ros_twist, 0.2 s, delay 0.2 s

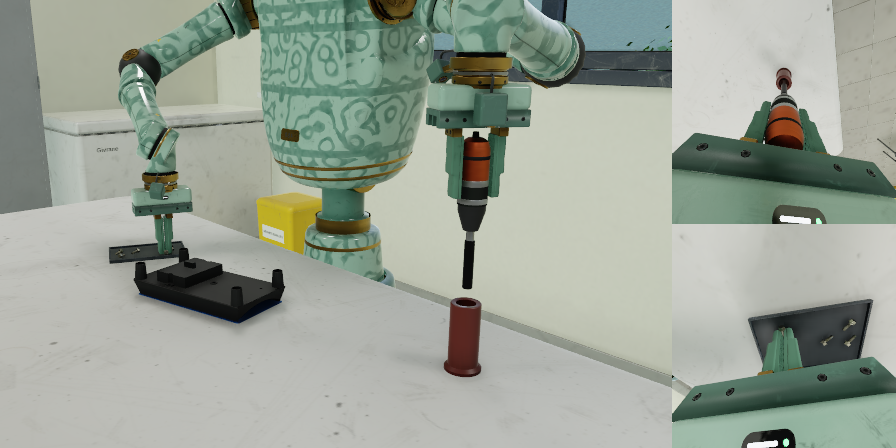R 391 -102 15, 0 0 -100, 95 -31 0, 3. L 335 604 240, 0 0 -100, -86 50 0, 37. Base. Camera 968 1070 395, -64 -72 -25, -75 66 0

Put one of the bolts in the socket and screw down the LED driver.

right_twist: {linear: {x: -0.002, y: 0.005, z: 0.036}, angular: {x: 0.09, y: -0.02, z: 0.00}}
right_gripper: {position: 0.000}
left_twist: {linear: {x: 0.006, y: -0.107, z: 0.005}, angular: {x: 0.00, y: 0.00, z: 0.16}}
left_gripper: {position: 0.027}
cmd_vel: {linear: {x: 0.000, y: 0.000}, angular: {z: 0.00}}
